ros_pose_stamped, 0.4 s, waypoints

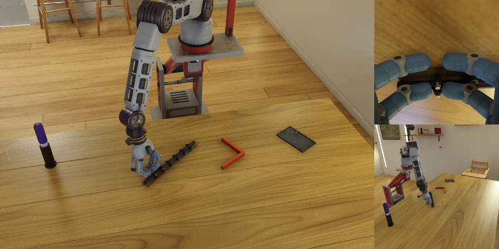R 777 -329 18, 22 16 -96, -60 80 0, 11, tips 18 -13 130, 18 14 131, -18 13 130, -18 -13 130. Base. Camera 1802 -410 1125, -74 17 -64, 22 98 1
pose: {position: {x: 0.7774, y: -0.3289, z: 0.0177}, orientation: {x: -0.315, y: 0.939, z: 0.043, w: 0.129}}
gripper: {position: 0.0112}
thumb: {thumb_x: 0.0184, thumb_y: -0.0135, thumb_z: 0.1305}
index: {index_x: 0.0184, index_y: 0.0137, index_z: 0.1306}
middle: {middle_x: -0.0184, middle_y: 0.0135, middle_z: 0.1305}
ring: {ring_x: -0.0184, ring_y: -0.0133, ring_z: 0.1304}
base: {forward: 0.0000, left: 0.0000, turn_left: 0.000}

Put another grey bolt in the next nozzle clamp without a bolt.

pose: {position: {x: 0.7764, y: -0.3287, z: 0.0226}, orientation: {x: -0.315, y: 0.939, z: 0.043, w: 0.129}}
gripper: {position: 0.0123}
thumb: {thumb_x: 0.0184, thumb_y: -0.0136, thumb_z: 0.1304}
index: {index_x: 0.0184, index_y: 0.0141, index_z: 0.1305}
middle: {middle_x: -0.0184, middle_y: 0.0138, middle_z: 0.1304}
ring: {ring_x: -0.0184, ring_y: -0.0137, ring_z: 0.1303}
